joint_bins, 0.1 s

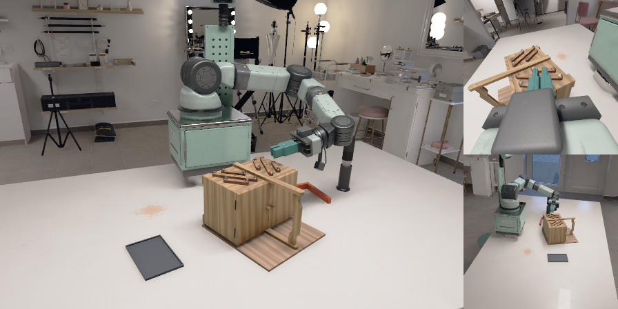R joints -92 93 -71 101 16 78 104, 325 98 201, -3 -98 -20, -100 2 3, 6. Camera 1160 -374 549, -87 35 -35, 37 93 2

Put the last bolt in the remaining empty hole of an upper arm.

128 129 128 126 127 130 129 0
